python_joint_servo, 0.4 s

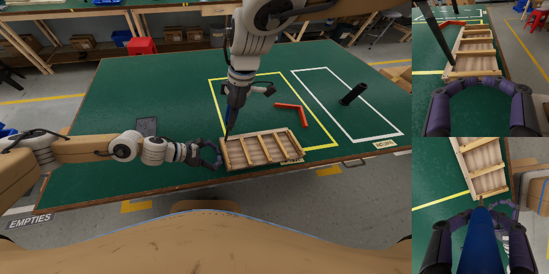R joints 124 3 -108 94 -71 30 11, 379 -76 178, 1 0 -100, -98 18 -1, 25, tips 0 -20 146, 0 22 146. L joints 57 32 -92 115 -16 -17 148, 317 -55 50, 16 -87 -47, -98 -18 0, 4, tips 0 10 130, 0 -10 131. Torso joints 419. Base. Head 0 57. Camera 99 1 515, 54 0 -84, 0 -100 0
right.servo_j([2.166, 0.046, -1.892, 1.634, -1.237, 0.516, 0.195])
right.gripper.move(0.025)
right.move_thumb(0.000, -0.020, 0.146)
right.move_index(0.000, 0.022, 0.146)
left.servo_j([0.996, 0.552, -1.600, 2.000, -0.275, -0.302, 2.575])
left.gripper.move(0.004)
left.move_thumb(0.000, 0.010, 0.130)
left.move_index(0.000, -0.010, 0.131)
torso.move(0.419)
base.move(0.000, 0.000, 0.000)
head.move(0.001, 0.996)

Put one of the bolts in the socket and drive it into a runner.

right.servo_j([2.149, 0.047, -1.900, 1.633, -1.230, 0.500, 0.193])
right.gripper.move(0.010)
right.move_thumb(0.000, 0.007, 0.134)
right.move_index(0.000, -0.018, 0.123)
